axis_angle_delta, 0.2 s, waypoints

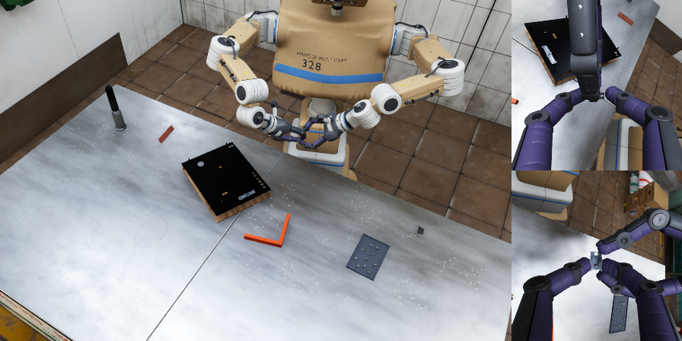R 406 -74 259, -41 60 -69, 17 79 59, 8, tips 0 -13 145, 0 12 146. L 402 -58 265, -13 -75 -64, -91 -17 38, 19, tips 0 18 146, 0 -18 147. Base. Camera 1446 -33 1270, -65 -12 -75, -17 98 0

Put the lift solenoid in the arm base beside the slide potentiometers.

right position: -0.1 0.0 0.0; gripper: 0.0; thumb: 0.0 1.0 -0.4; index: 0.0 -1.5 -0.7
left position: 0.5 2.5 2.3; rotation: 0.56 0.75 0.34 0.3; gripper: 1.9; index: 0.0 0.0 -0.1
base: 0.0 0.0 0.1
